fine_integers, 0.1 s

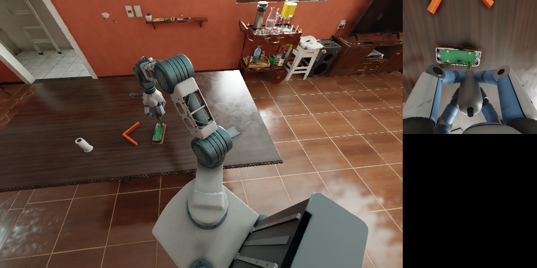R 607 -190 165, 2 -2 -100, 2 -100 2, 27, tips 0 -24 156, 23 0 156, 0 22 156, -23 0 156. Base. Head -48 53. Camera -10 108 796, 40 -45 -80, -74 -67 0
60661,-19050,16530,31210,317,291,2675,0,-2421,15589,2342,0,15638,0,2154,15634,-2269,0,15633,0,0,0,-8369,9233

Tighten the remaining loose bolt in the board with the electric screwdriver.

60660,-19052,16582,31207,315,303,1200,-100,-215,14388,-1468,1000,13034,-600,-1746,12833,1732,1000,12735,2,0,-2,-8357,9231
